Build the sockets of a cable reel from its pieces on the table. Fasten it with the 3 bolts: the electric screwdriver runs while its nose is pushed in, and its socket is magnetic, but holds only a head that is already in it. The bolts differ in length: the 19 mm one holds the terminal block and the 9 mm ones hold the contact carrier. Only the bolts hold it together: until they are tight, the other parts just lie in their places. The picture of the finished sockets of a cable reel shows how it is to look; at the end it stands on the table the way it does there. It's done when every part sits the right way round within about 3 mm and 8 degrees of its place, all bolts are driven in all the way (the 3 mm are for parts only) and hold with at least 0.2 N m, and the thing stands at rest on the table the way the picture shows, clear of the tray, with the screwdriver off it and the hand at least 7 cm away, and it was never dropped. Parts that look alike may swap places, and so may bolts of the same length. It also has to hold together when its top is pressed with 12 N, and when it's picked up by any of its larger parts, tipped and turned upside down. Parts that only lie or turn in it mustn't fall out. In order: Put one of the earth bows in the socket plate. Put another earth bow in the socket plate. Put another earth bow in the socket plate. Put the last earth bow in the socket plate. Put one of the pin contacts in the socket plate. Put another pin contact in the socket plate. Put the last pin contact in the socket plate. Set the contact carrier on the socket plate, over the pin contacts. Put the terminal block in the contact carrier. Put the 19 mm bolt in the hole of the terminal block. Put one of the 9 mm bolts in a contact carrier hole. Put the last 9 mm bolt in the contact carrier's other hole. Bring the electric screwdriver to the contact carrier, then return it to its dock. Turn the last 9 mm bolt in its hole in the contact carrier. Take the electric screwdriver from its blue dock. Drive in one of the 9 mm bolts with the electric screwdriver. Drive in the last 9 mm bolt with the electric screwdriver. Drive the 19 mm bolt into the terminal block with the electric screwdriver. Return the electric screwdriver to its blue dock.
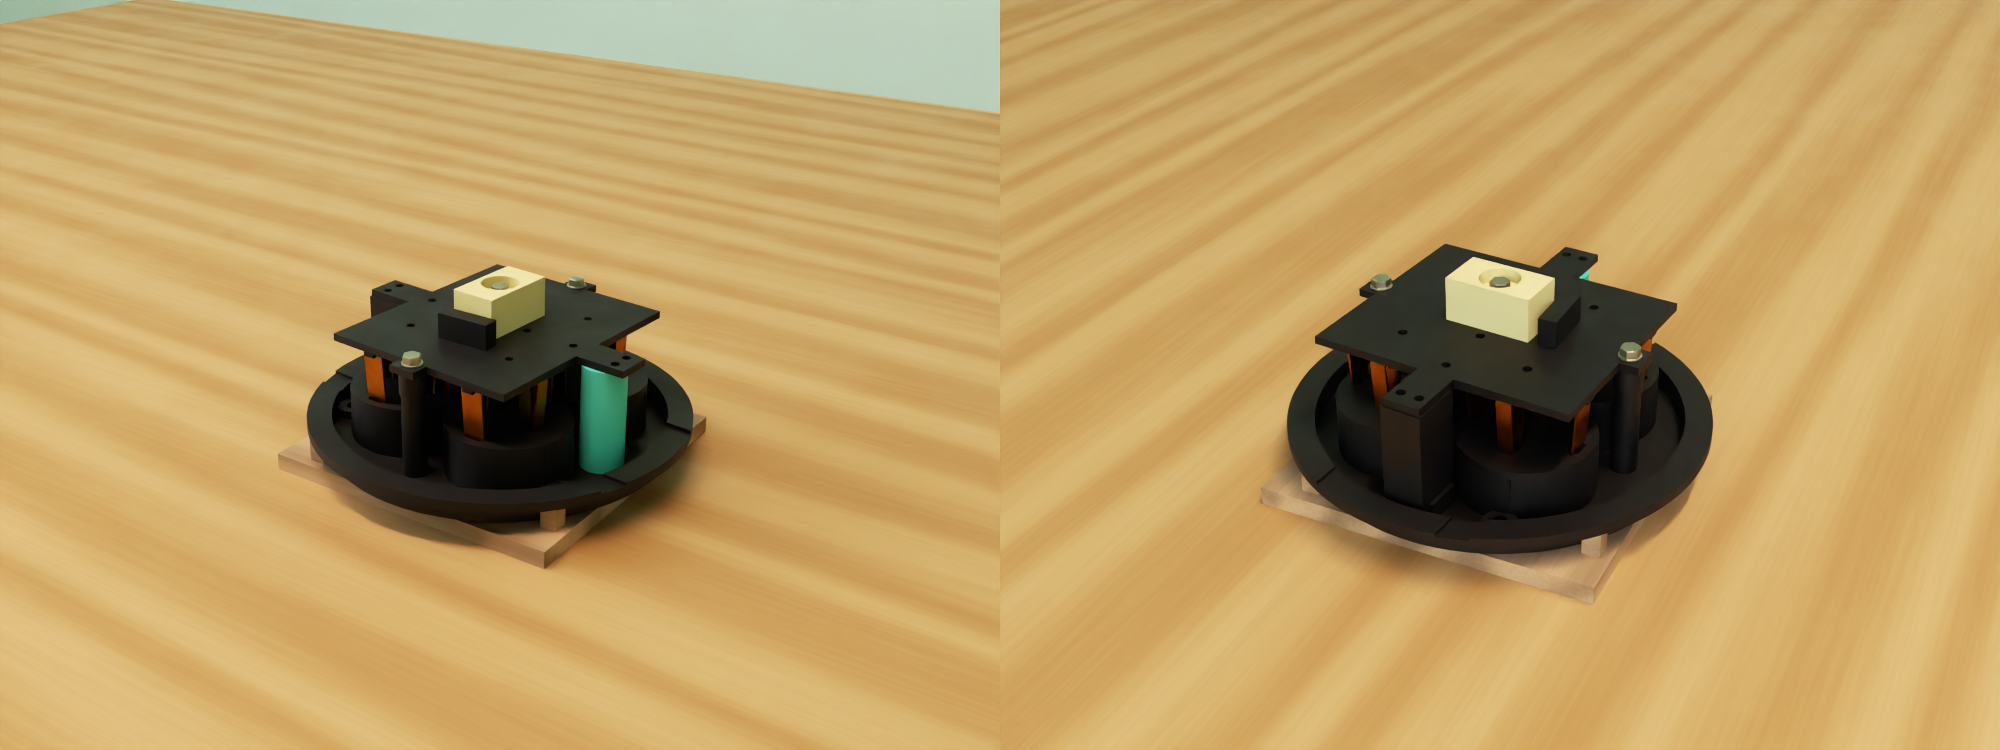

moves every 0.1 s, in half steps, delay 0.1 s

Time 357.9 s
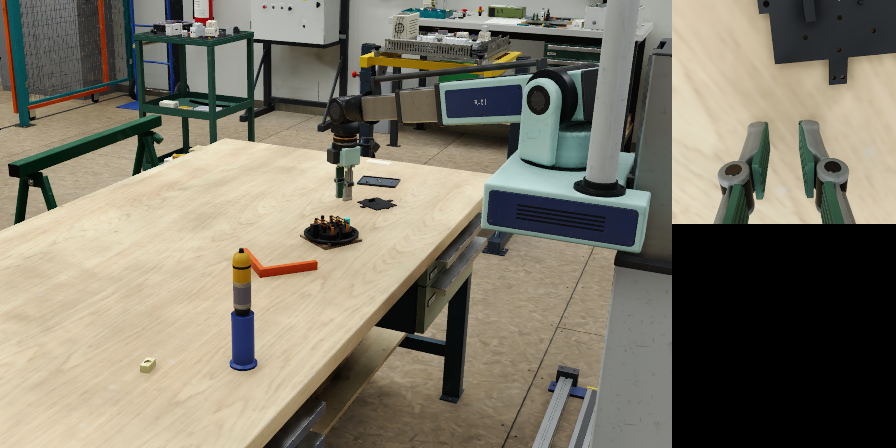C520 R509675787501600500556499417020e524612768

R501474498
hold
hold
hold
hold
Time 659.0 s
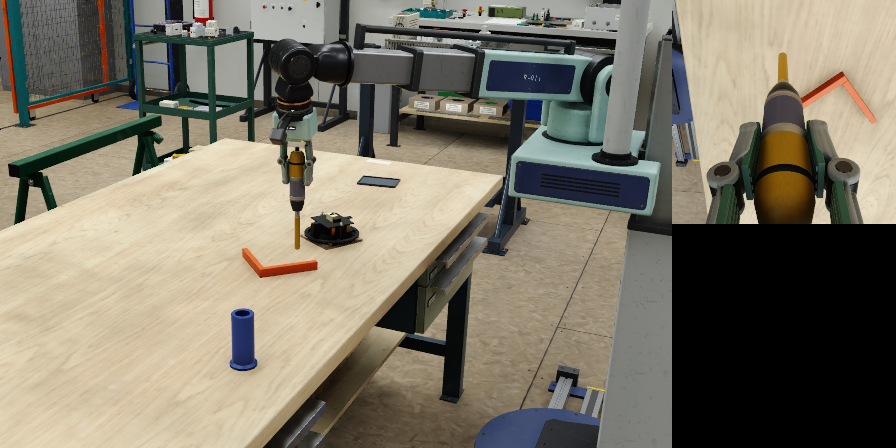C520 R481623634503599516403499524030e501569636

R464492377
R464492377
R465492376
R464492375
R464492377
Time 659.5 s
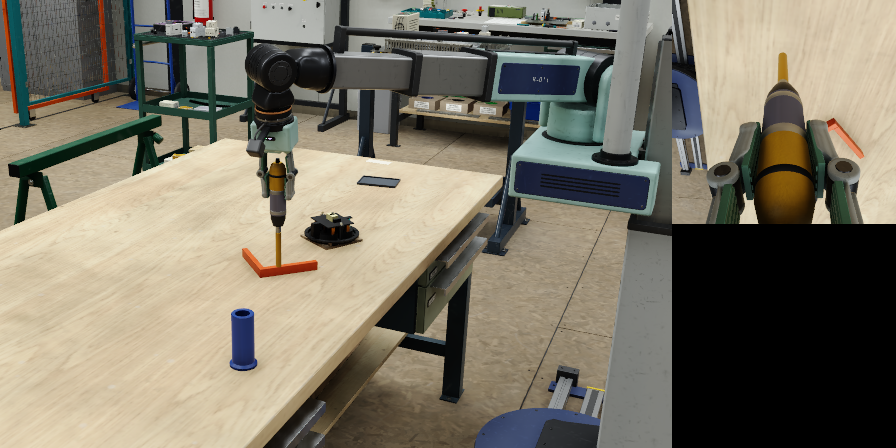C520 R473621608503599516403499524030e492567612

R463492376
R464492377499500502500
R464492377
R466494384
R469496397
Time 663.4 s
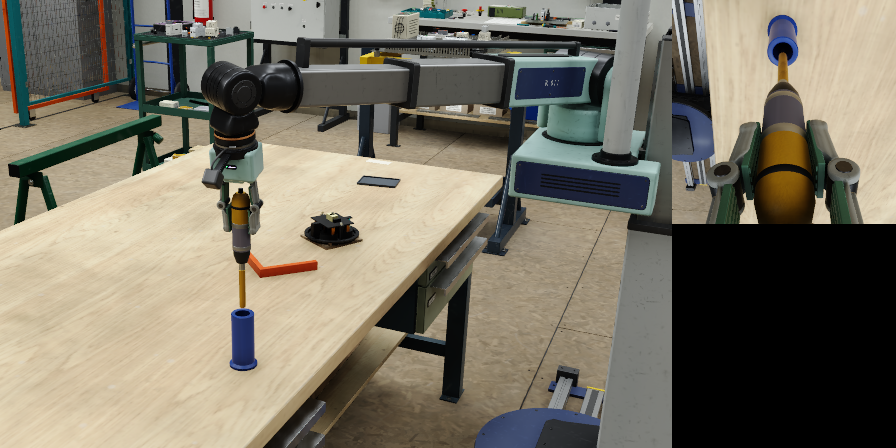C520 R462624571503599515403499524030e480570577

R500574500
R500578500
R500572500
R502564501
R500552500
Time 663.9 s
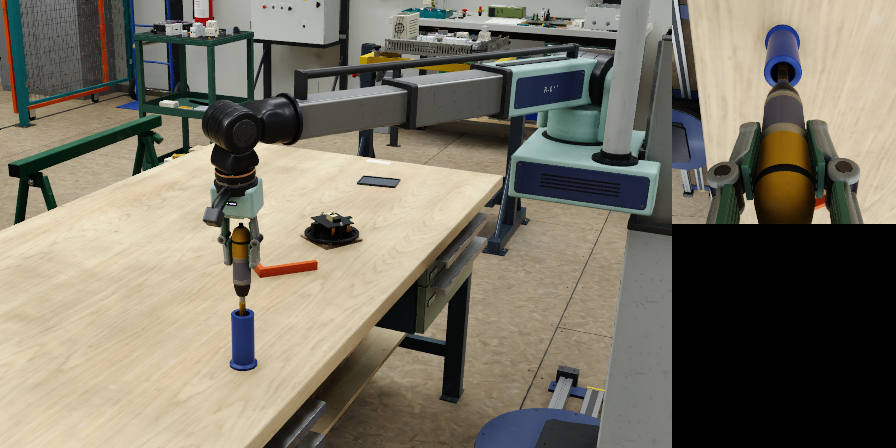C520 R462640571503599515403499524030e480584577

R500546500
R501536498
R501526498
R500516500
R500508500
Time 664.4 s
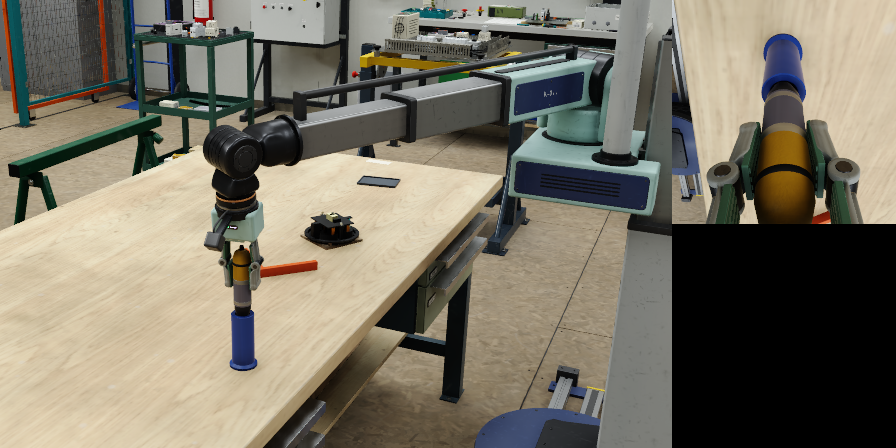C520 R462648570503599515403499524030e480591577

hold
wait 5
R502502501500500500526
hold
hold
hold
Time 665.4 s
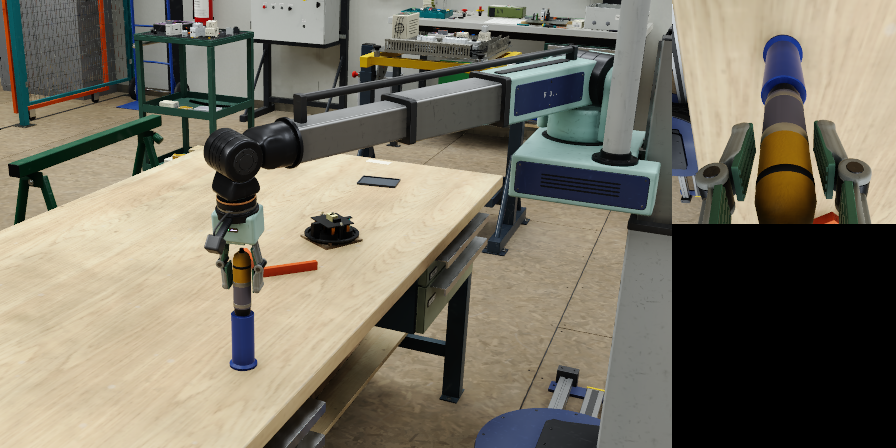C520 R463648571503599515403499524057e480591577

hold
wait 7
R498490499
R498478499
R500454500
R502434501
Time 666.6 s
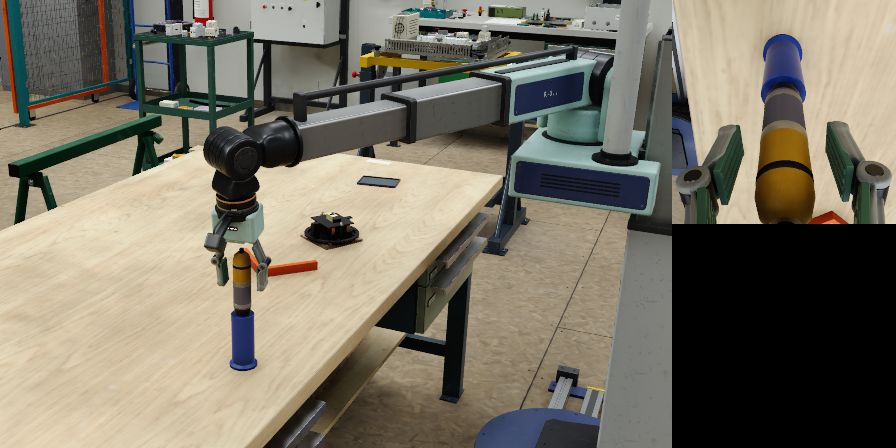C520 R462646571503599515403499524056e480588577

R502418501
R500414500
R500426500
R500444500
R500468500
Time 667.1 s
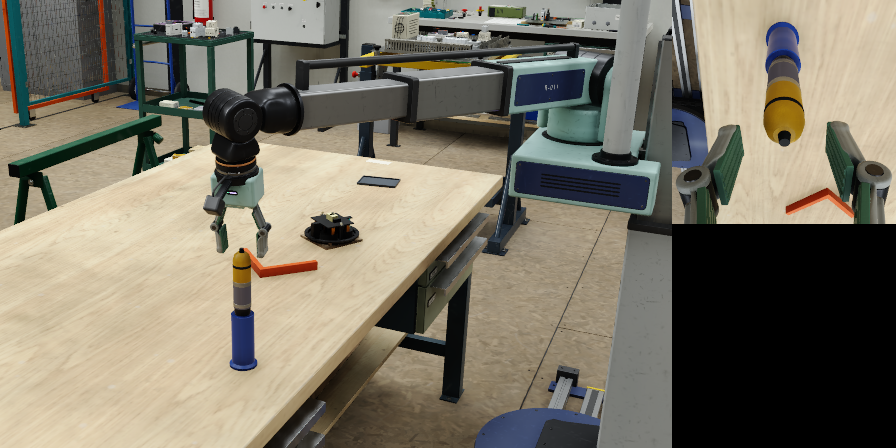C520 R463630571503599515403499524056e480574577

hold
hold
hold
R500500500
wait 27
R502500504500502500500
R504502511500508500500
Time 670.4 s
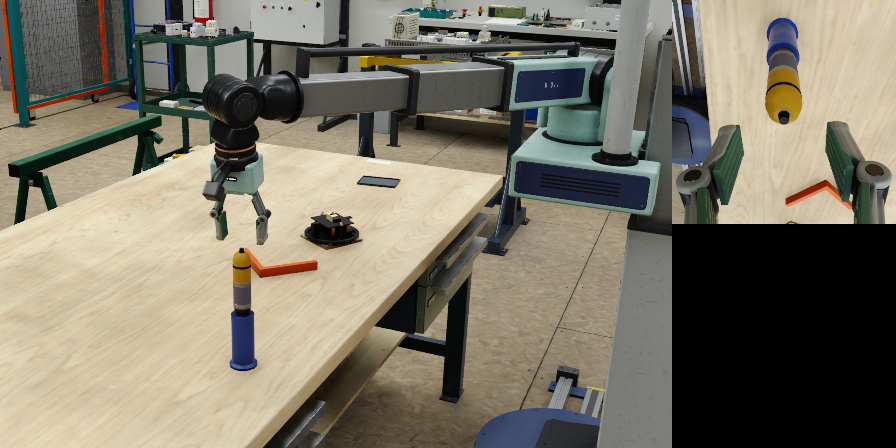C520 R463627571503599515403499525056e480572577

R507506526500518500500
R514510547500534500500
R520514565499548502500
R523518577497558500500
R524520585496562502500
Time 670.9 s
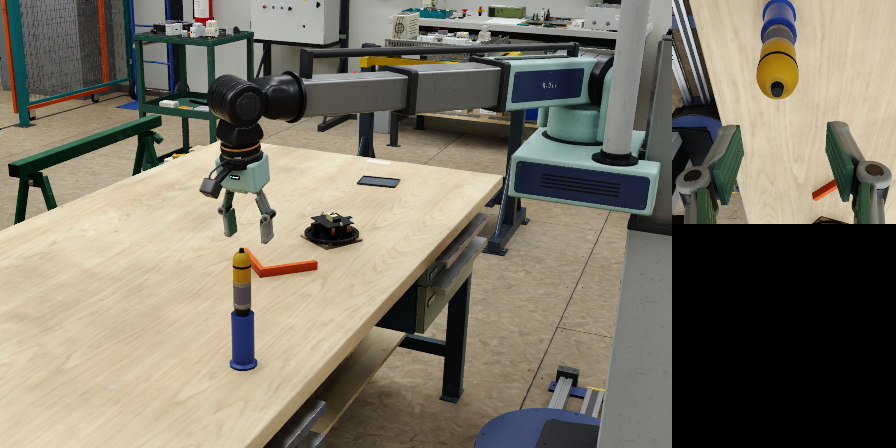C520 R466629581506599513412499548056e482574588

R526522587497564500500
R527520588499566502500
R526520587499566502500
R526520587499566502460
R526520587499566502460
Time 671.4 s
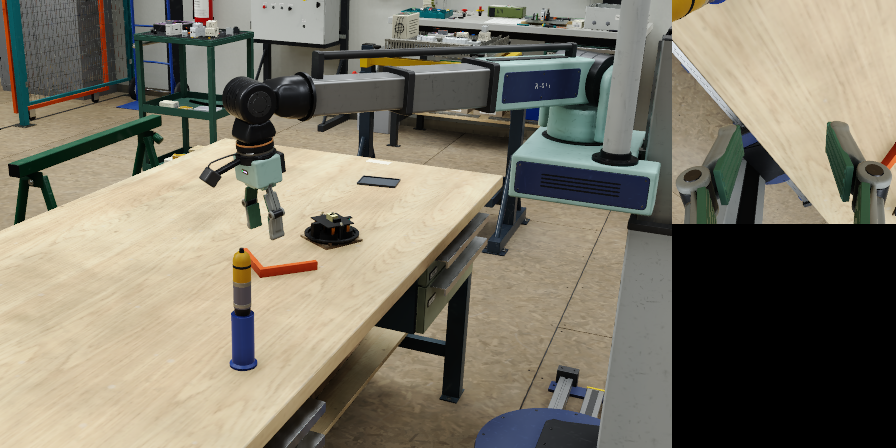C520 R471634600510599507445499584056e487578608

R527520588500566503460
R527522588500564503460
R526522589500564503485
R525522588499564504500
R525520588499566504500
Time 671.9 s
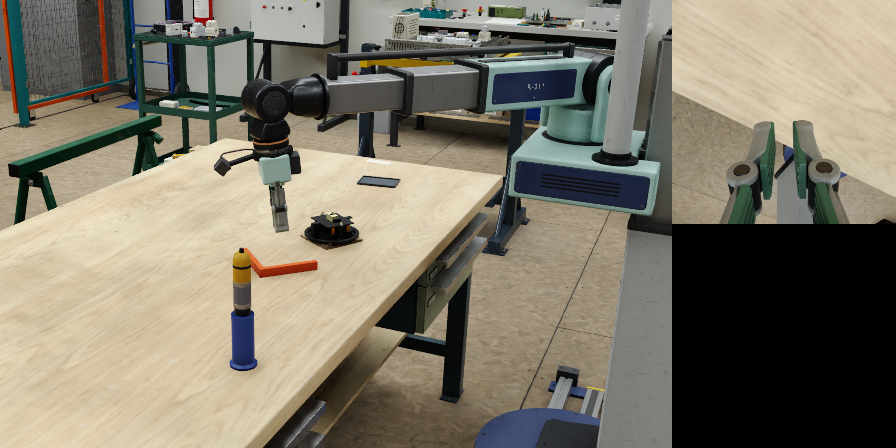C520 R477639619510599502490499600012e493582629

R526520587500566503500
R526520587500566503500
R526520587502566501500
R526520587500566503500
R525520588500566503500
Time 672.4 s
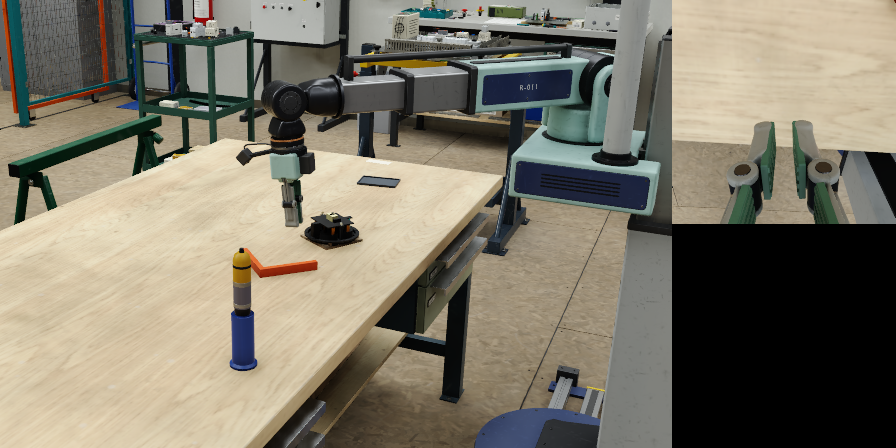C520 R483643637508600498539499592012e501586648

R525520588502564501500
R525520588503564502500
R525522588503566502500
R526520589503566502500
R526520589503566502500
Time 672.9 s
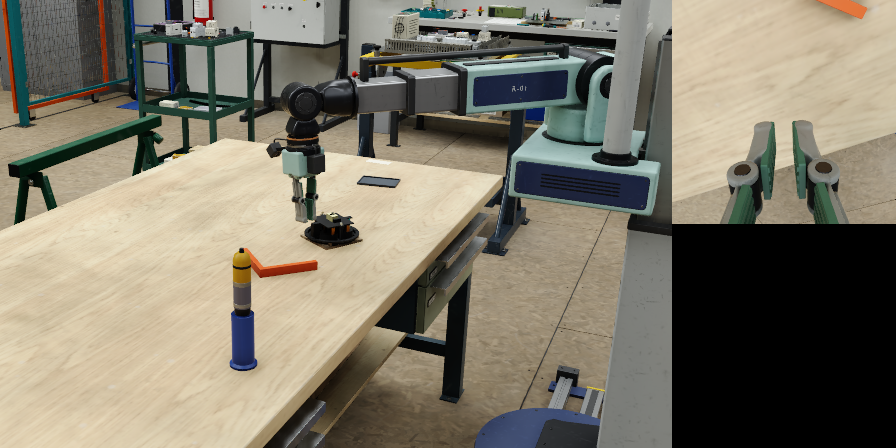C520 R488647656504600496578499563012e509589665

R526518589503566502500
R527520588503566502500
R526520589503566500500
R526520589503566500500
R526520589503566500500
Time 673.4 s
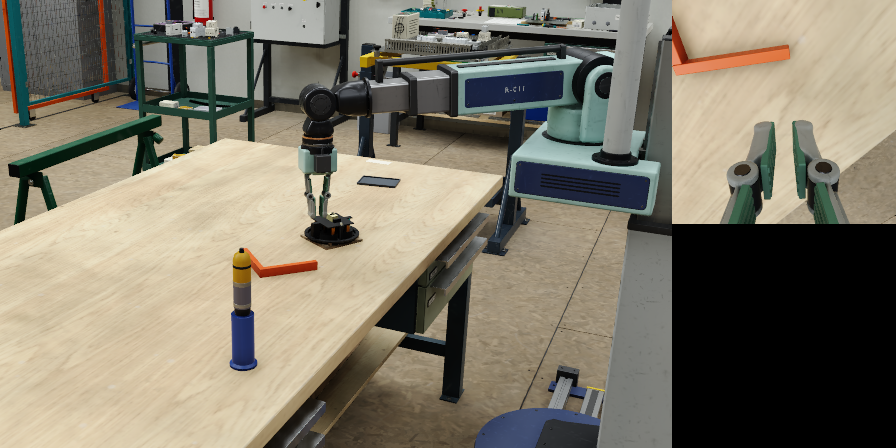C520 R494652675502600496598499519012e517593682

R526520589504566501500
R526520589504566501500
R526522589504566501500
R527522588504566498500
R526522589504566498500
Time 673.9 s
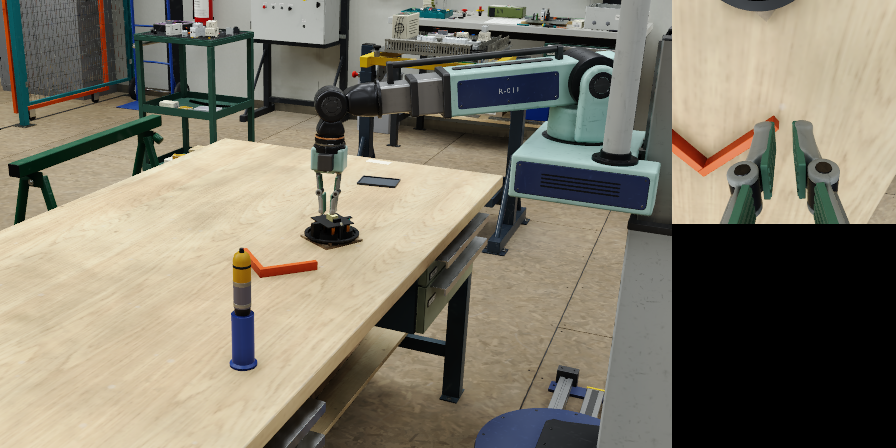C520 R500656694500600498595499470012e524596696

R526522589504566498500
R526526587503564500500
R525530581503560500500
R521534567503548500500
R512536543501530498500
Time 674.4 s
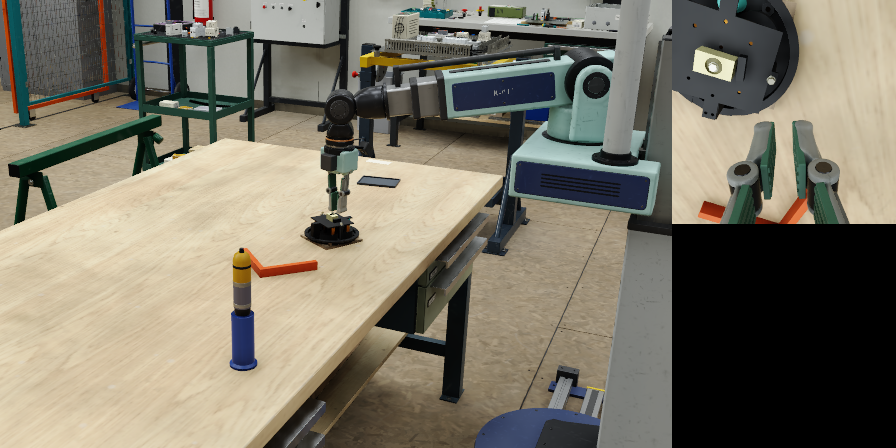C520 R505662712500600499573499431012e529601710

R507532521501514498500
hold
hold
hold
hold
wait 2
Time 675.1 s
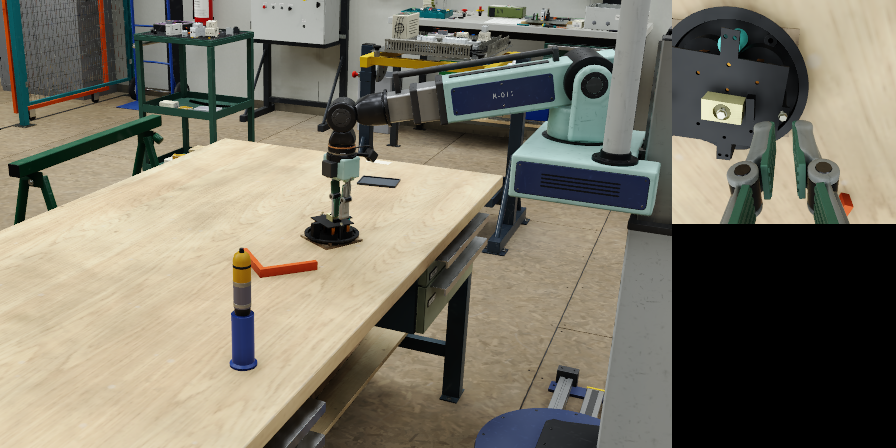C520 R506666714501600500568499427012e530604712

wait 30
R500502500
R500512500
R499526502497498500500
R499534502
R499526502
hold
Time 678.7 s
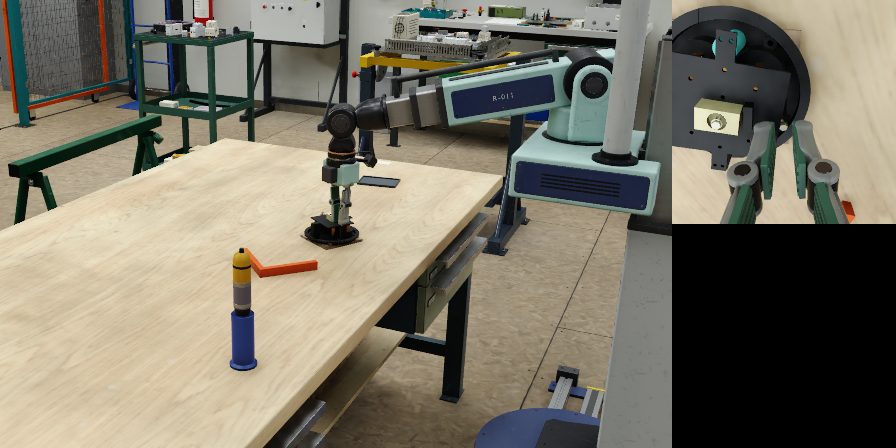C520 R506670714500600498569499427012e529608713

R500504500
hold
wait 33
R500500500500500500488
hold
hold
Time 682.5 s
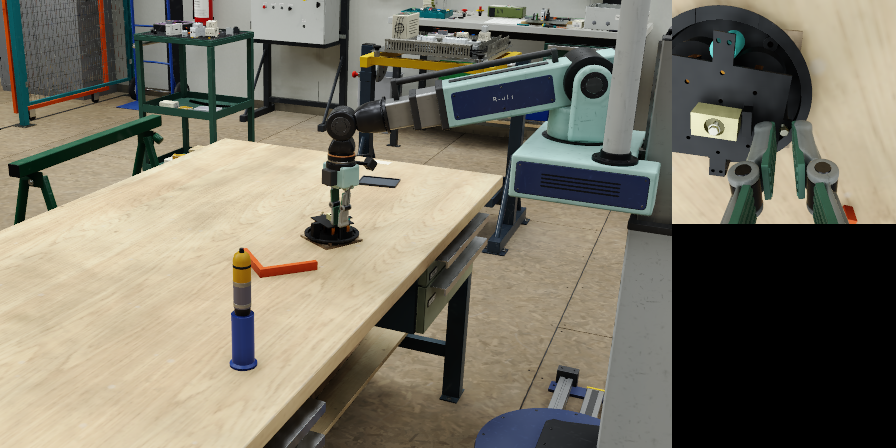C520 R506671714500600498569499427006e529608713

hold
hold
hold
hold
hold
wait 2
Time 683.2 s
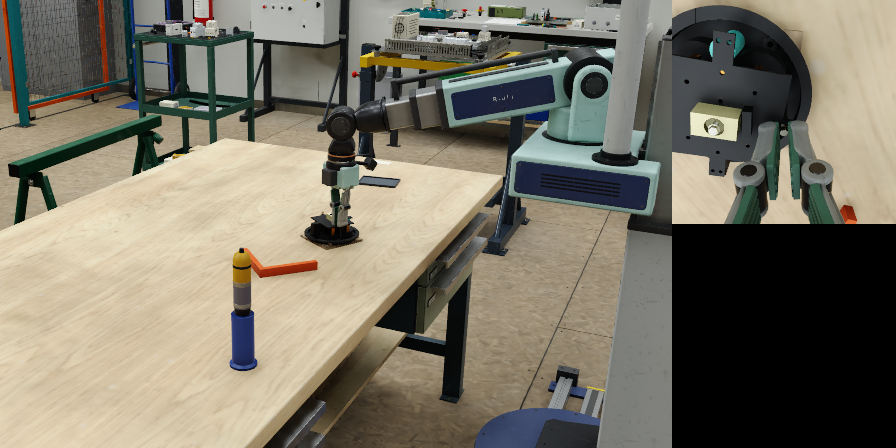C520 R506671714500600498569499427006e529608713

hold
hold
hold
hold
hold
hold
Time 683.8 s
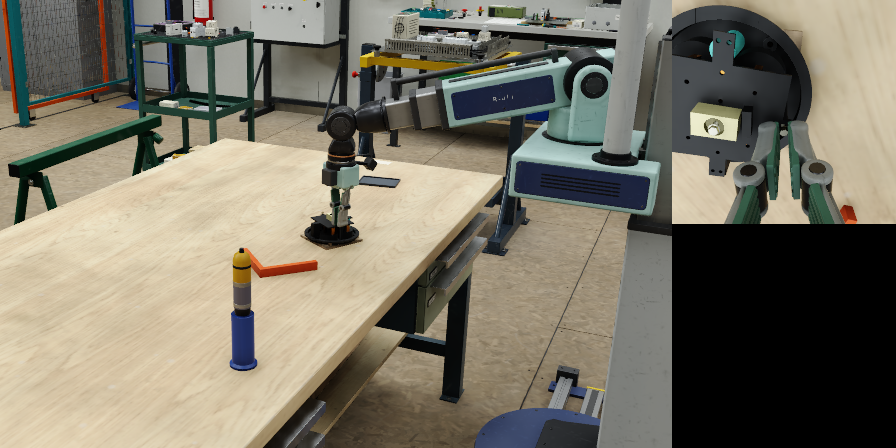C520 R506671714500600498569499427006e529608713

hold
hold
hold
hold
hold
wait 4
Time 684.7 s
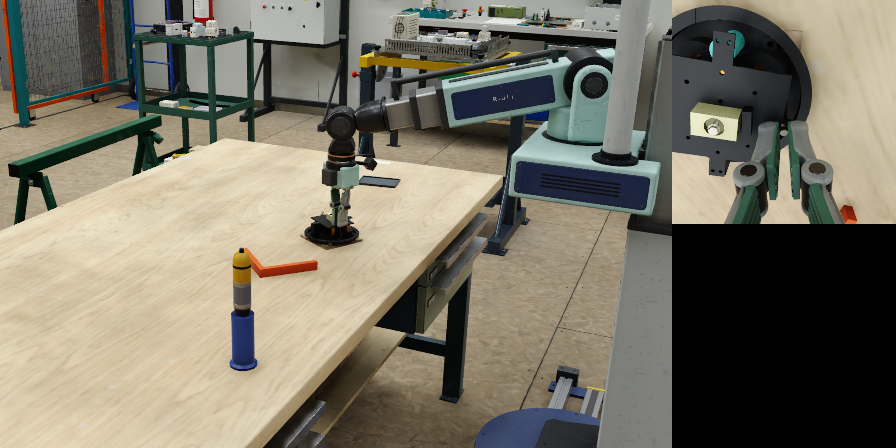C520 R506671714500600498569499427006e529608713

R500500500500498500500
R500502500500494500500
R500502500500488500500
R500502500500478500500
R501502498500470500500
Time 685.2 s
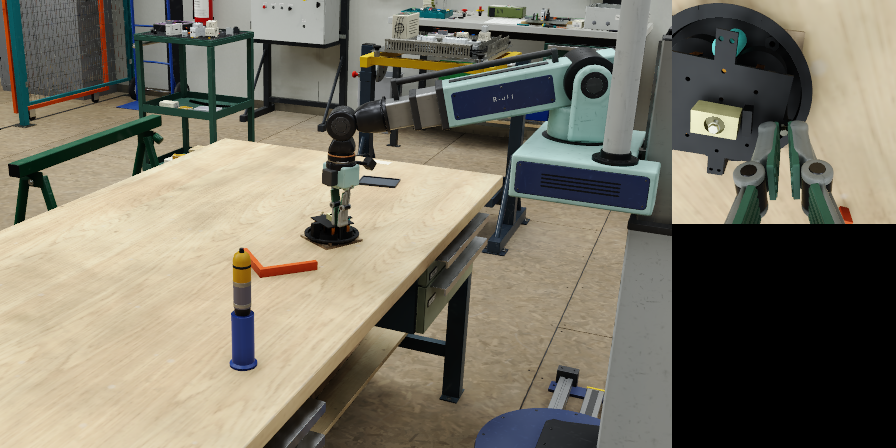C520 R506671714501600498573499432006e529608713

R501500498500462500500
R501502498500458500500
R501502498500456500500
R501502498500458500500
R501500498500462500500
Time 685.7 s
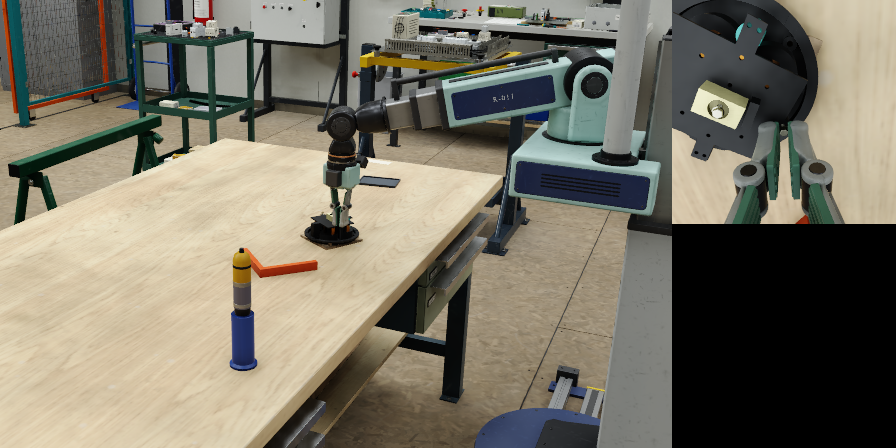C520 R506671714501600499590499456005e530608712

R500500500500468500500
R500500500500478500500
R500502500500486500500
hold
hold
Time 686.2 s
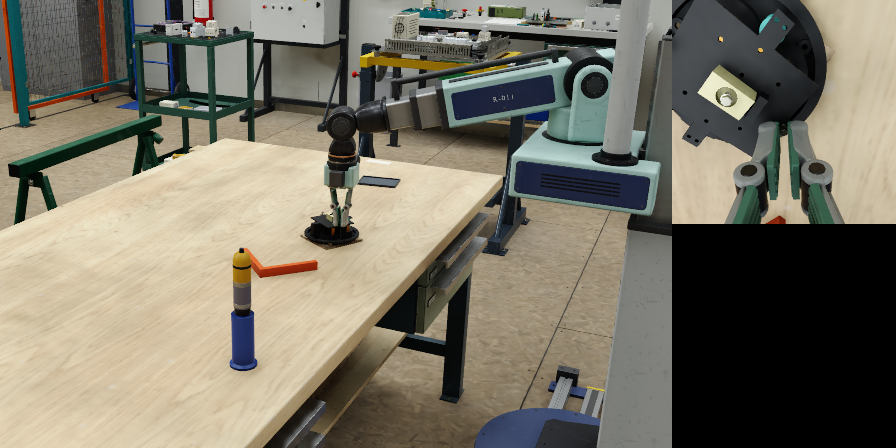C520 R506671714501600499596499471005e530608712

hold
hold
hold
hold
hold
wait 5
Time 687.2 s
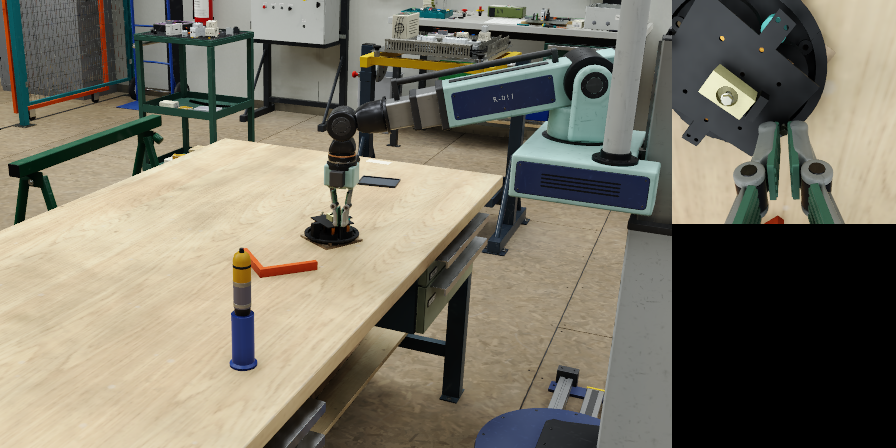C520 R506671714501600499596499472005e530608712

hold
hold
hold
hold
hold
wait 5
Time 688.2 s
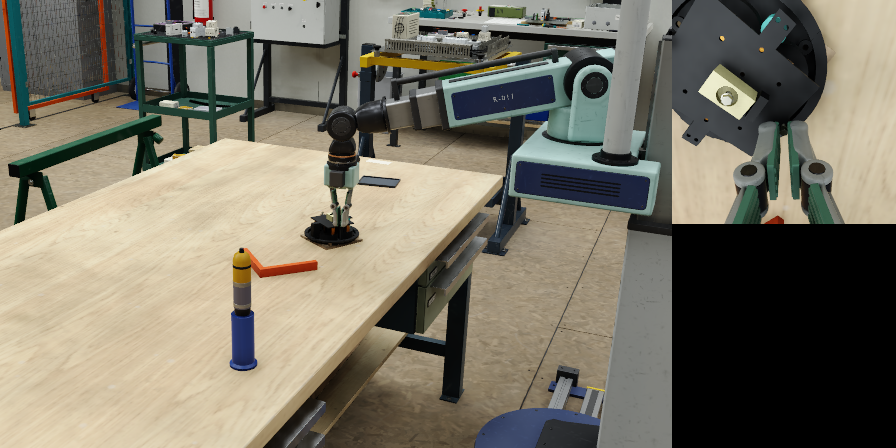C520 R506671714501600499596499472005e530608712

hold
hold
hold
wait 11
R500502500500498500500
R500502500500492500500
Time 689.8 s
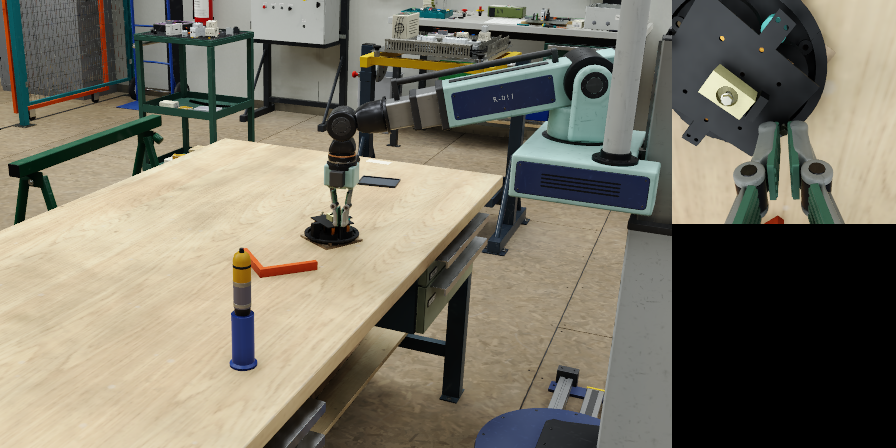C520 R506671714501600499596499472005e530608712

R500502500500482500500
R501502498500468500500
R503502500500456500500
R503502500498446499500
R503502500498442499500
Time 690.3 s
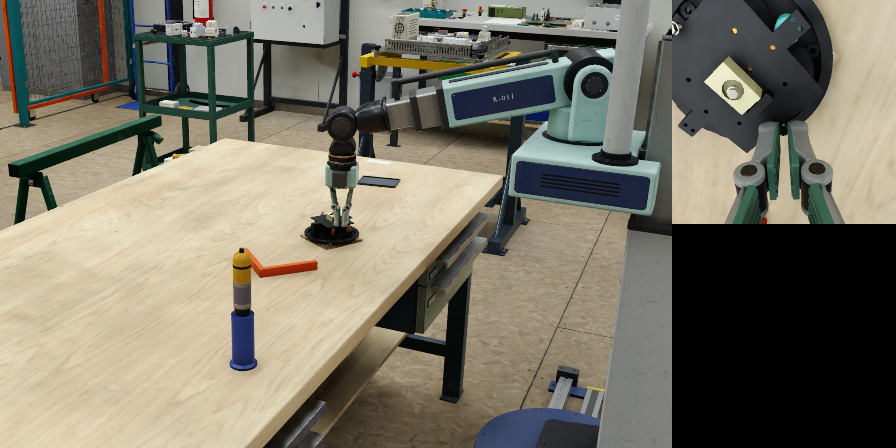C520 R506671714501600500600499491005e530608712

R503502500498440499500
R503502500500440500500
R503502500499438502500
R502502501499438502500
R502502501500438500500
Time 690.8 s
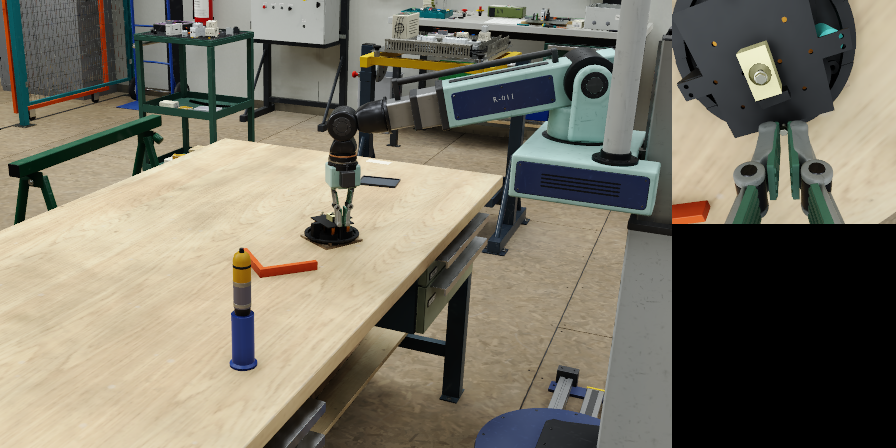C520 R507671715501600500594499535005e530608712

R502502501500438500500
R502502501500438500500
R502502501500440500500
R500502503500440500500
R500502503500440500500
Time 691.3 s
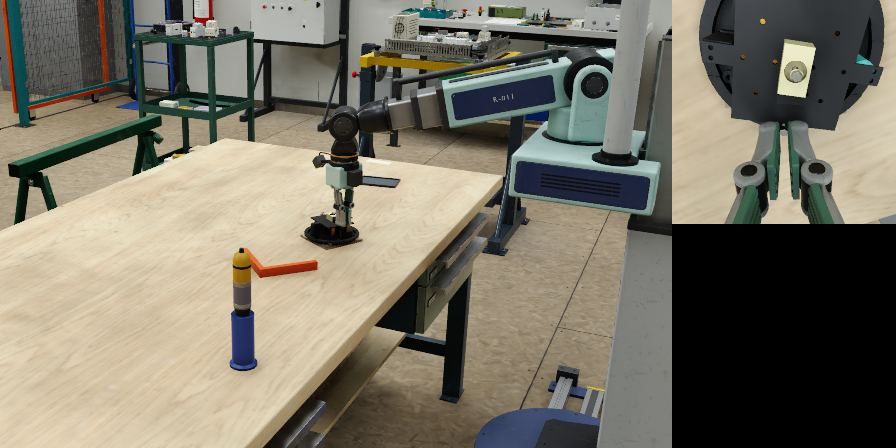C520 R508671715501600501569498573005e531608712

R500502503500438500500
R500502503500438500500
R499502502500438500500
R499502502500440500500
R499502502500440500500
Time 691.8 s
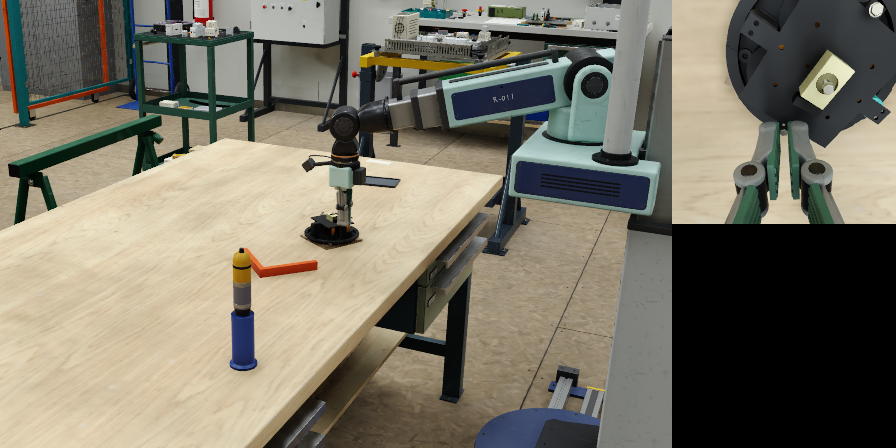C520 R508671716501600502530498595005e531608712

R499502502499438502500
R498502503499438502500
R498502503499440502500
R499502502500446500500
R497502500500454500500
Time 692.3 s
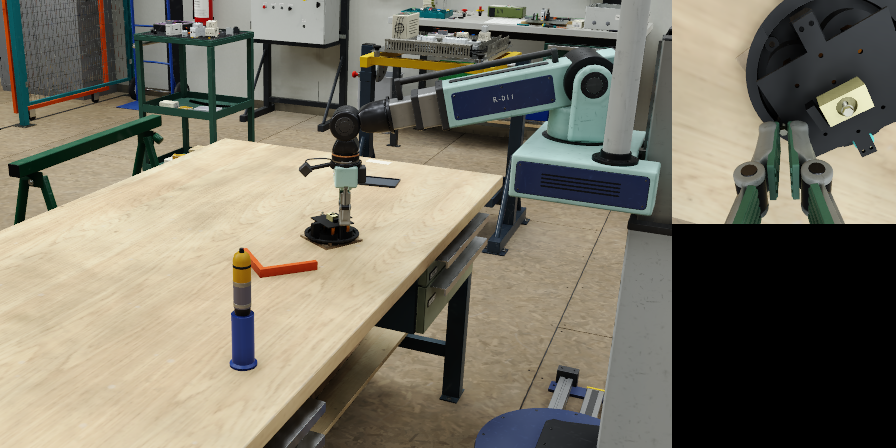C520 R508671716500600502486498599005e531608713

R497502500500466500500
R498502499500480500500
R498502499
hold
hold
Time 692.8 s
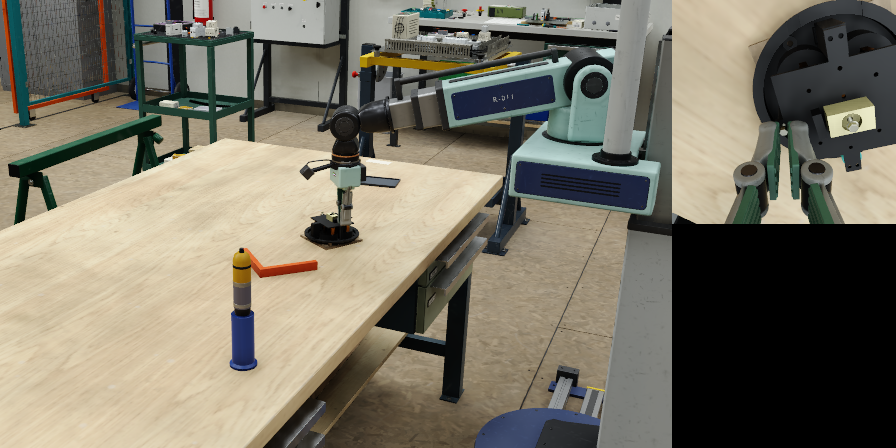C520 R508671716500600502467498594005e531608713

hold
hold
hold
hold
hold
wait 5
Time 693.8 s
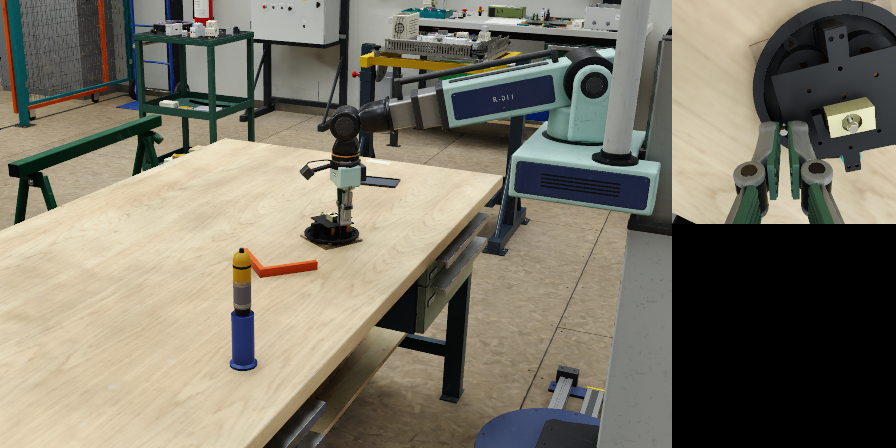C520 R507671716500600502467498594005e531608712

hold
hold
hold
hold
hold
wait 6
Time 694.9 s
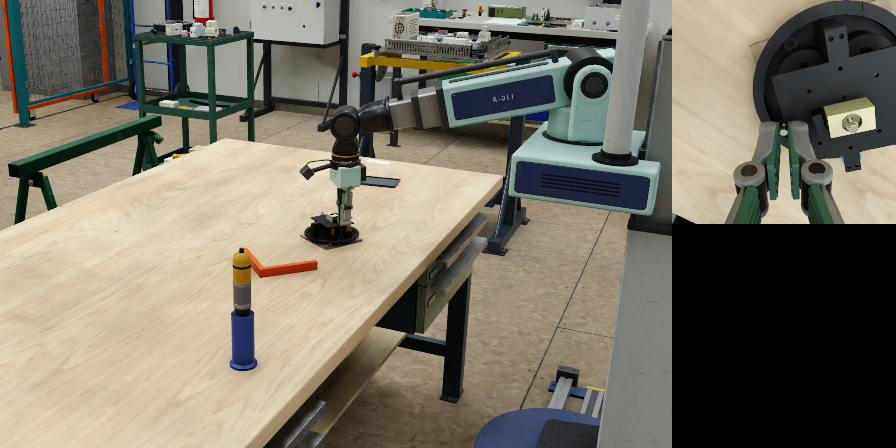C520 R507671716500600502467498594005e531608713

hold
hold
hold
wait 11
R498502499500500497500
R496502499501500488500
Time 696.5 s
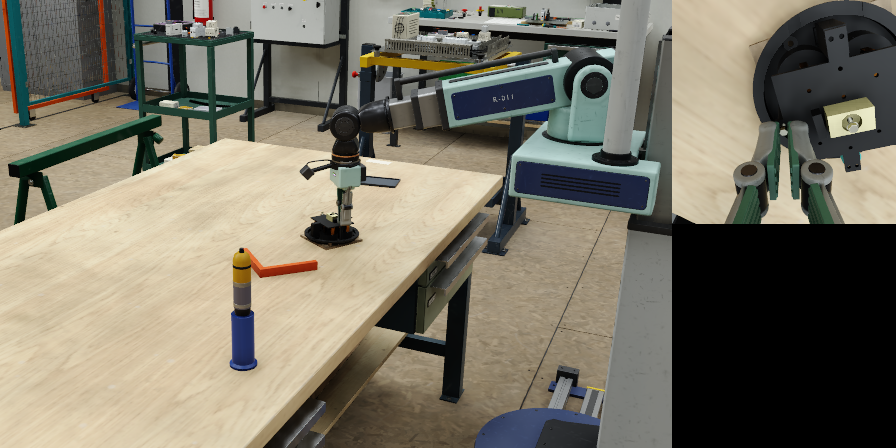C520 R507671716500600502467498594005e531608712

R496502499503500477500
R496500499502502471500
R496500499503502474500
R497500500
hold
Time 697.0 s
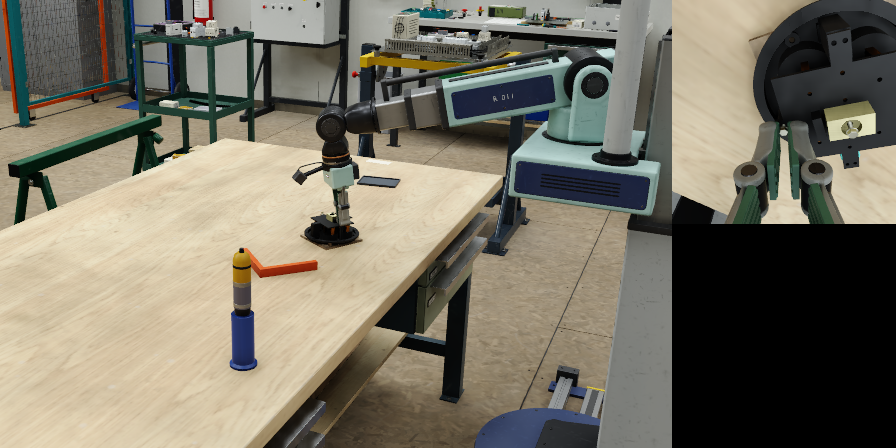C520 R507671716516599504467502594005e521609712

R500500500
hold
hold
hold
hold
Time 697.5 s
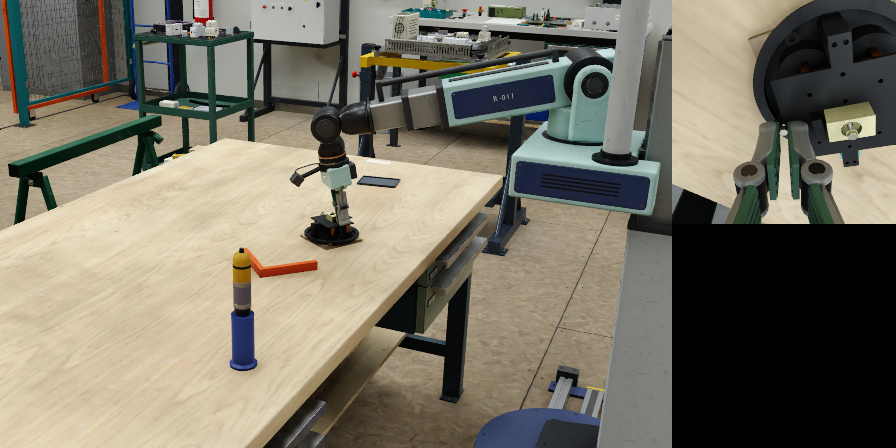C520 R507671716517598504467502594005e521609712

hold
hold
hold
hold
hold
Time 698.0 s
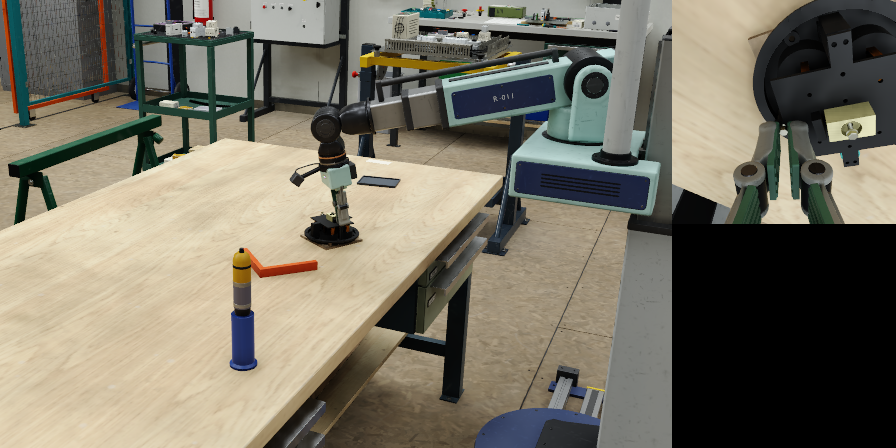C520 R507671716517598504467502594005e521609712

hold
hold
hold
hold
hold
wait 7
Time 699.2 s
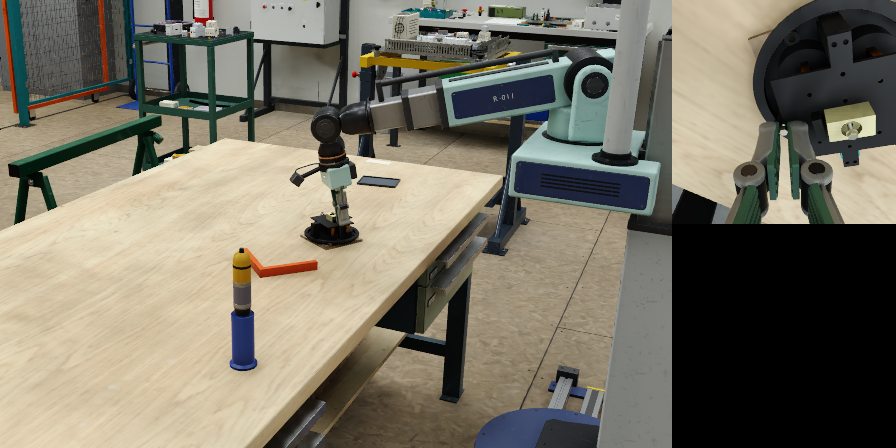C520 R507671716517598504467502594005e521609712

hold
hold
hold
hold
hold
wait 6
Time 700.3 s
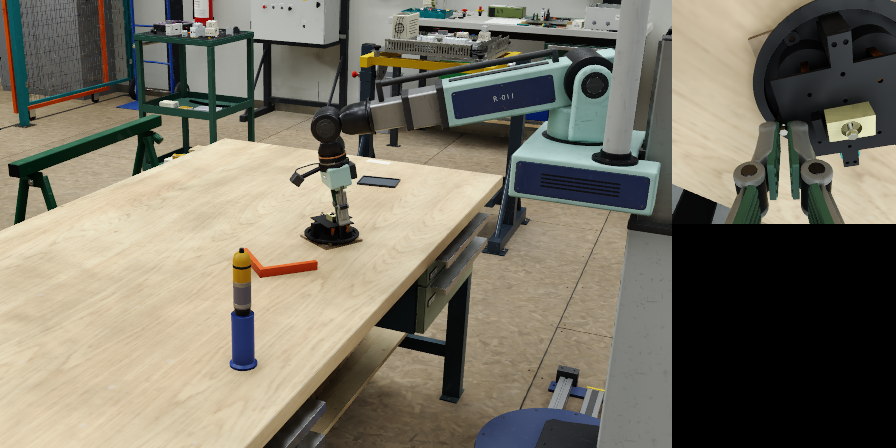C520 R507671716517598504467502594005e521609712

hold
hold
hold
R500500500501500498500
hold
R500500500502500497500
